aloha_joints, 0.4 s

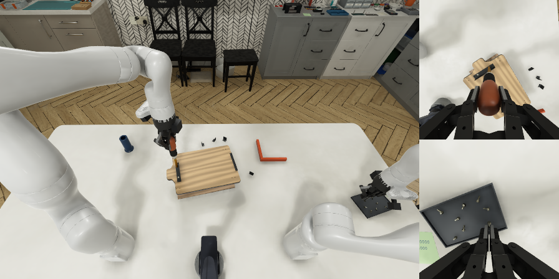R joints -107 69 -80 116 75 73 170, 237 -670 806, 0 0 -100, 8 100 0, 2. L joints 39 9 9 105 -1 66 -98, 363 143 1026, 0 0 -100, 93 -37 0, 34. Camera -84 -1 1581, 63 -1 -77, -1 -100 0
[0.683, 0.161, 0.155, 1.825, -0.025, 1.160, -1.709, 0.40, -1.864, 1.205, -1.403, 2.032, 1.306, 1.266, 2.968, 0.02]

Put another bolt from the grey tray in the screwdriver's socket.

[0.681, 0.159, 0.155, 1.824, -0.028, 1.161, -1.706, 0.00, -1.864, 1.205, -1.403, 2.032, 1.306, 1.266, 2.968, 0.00]
